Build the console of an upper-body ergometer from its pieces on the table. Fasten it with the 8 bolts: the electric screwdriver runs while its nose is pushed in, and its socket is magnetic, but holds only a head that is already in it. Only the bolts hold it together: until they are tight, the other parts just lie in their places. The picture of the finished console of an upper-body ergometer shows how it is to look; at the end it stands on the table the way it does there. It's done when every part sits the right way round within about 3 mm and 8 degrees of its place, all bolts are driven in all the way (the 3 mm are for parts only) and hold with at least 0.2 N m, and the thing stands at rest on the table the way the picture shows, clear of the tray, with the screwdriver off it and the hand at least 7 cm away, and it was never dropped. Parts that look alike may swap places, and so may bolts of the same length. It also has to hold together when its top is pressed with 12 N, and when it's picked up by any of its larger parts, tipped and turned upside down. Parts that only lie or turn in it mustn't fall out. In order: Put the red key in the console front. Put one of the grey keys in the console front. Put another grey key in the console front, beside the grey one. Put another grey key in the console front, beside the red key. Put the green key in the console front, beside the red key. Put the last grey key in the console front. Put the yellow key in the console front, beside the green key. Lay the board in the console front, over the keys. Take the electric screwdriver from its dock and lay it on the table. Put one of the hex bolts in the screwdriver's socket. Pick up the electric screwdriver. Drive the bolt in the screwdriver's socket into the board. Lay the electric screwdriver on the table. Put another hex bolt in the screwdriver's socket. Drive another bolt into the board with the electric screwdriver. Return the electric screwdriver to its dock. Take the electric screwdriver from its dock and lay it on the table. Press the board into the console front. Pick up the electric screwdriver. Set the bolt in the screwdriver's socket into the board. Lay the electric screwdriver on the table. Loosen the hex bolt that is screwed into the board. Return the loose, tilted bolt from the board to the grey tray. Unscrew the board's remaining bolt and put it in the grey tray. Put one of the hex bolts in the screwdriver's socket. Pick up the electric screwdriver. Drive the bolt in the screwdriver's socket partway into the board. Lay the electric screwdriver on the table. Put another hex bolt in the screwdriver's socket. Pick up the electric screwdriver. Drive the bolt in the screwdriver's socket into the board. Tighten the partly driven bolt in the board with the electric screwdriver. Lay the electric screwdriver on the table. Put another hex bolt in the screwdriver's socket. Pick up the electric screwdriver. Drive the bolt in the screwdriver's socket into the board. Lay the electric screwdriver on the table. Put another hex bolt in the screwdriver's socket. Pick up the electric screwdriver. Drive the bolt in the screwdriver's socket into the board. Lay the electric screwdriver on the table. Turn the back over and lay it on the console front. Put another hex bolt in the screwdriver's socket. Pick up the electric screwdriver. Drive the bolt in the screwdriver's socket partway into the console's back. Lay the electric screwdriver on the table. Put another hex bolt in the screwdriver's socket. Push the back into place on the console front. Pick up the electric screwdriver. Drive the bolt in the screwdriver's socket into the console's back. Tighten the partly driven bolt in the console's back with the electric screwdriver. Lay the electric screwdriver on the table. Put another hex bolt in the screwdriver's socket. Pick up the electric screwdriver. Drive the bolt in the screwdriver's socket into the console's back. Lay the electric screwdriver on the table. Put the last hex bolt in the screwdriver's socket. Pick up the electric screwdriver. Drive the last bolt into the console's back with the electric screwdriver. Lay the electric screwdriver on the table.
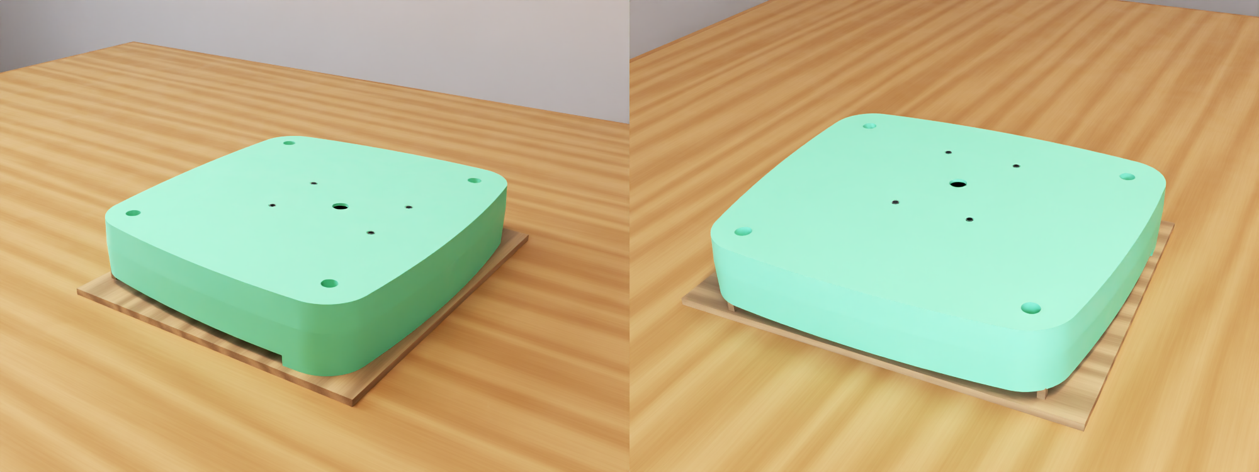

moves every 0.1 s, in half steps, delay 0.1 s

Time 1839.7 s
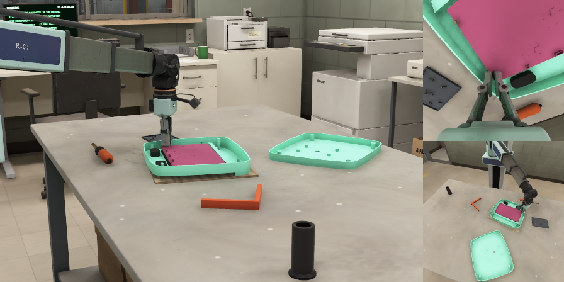C513 R465609697500600498478499402005e451546676

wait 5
R499504498500500500514
R499504498500500500503
hold
hold
hold
R500502500
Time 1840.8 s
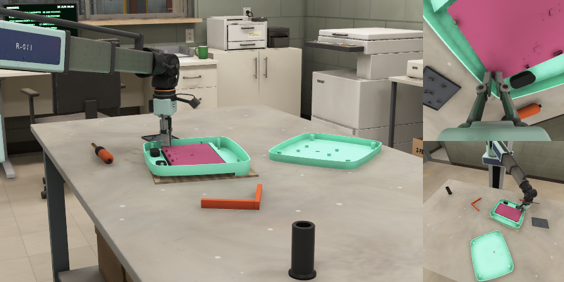C513 R465609697501600499479499402008e451546676

R500498500500504500500
R500498500500530500500
R498498501500566500500
R499498503500598500500
R501498502502612499500
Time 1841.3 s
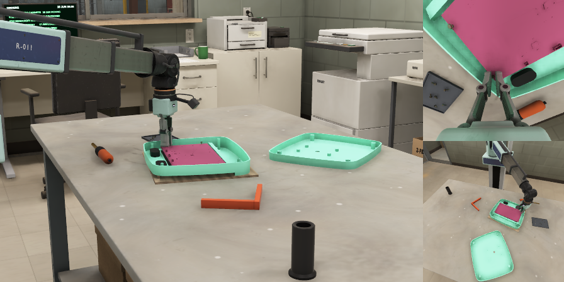C513 R465609697500600498464499407008e451546676

R500500500502616499500
R500500500502616499500
R500500500500616500500
R500500500500616500500
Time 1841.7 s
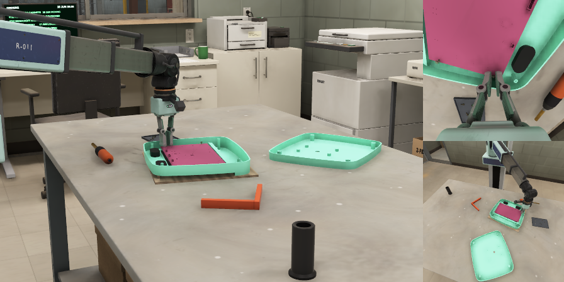C513 R465609696499600499418499443008e451545676

R500500500502616499500
R500500500502616499500
R500500500502616499500
R500500500502616499500
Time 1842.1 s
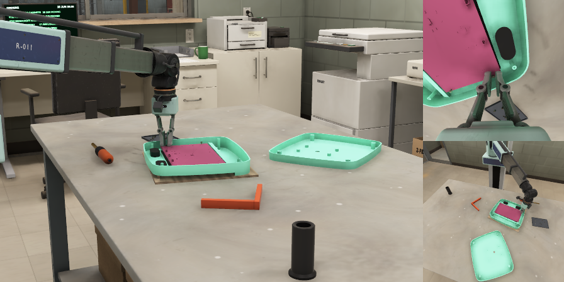C513 R464609695498600499402498517008e451545676

R502500499500590500500
R502502499500552500500
hold
R500502500500504500492
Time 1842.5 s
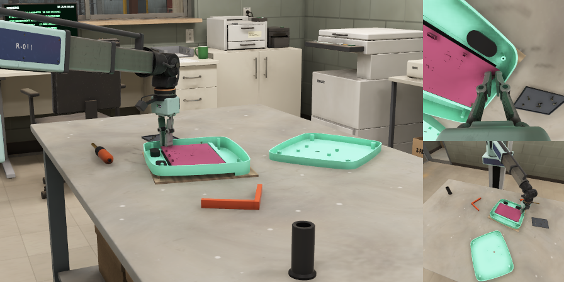C513 R464609695498600500425498567008e451545676

hold
R500502500
hold
hold
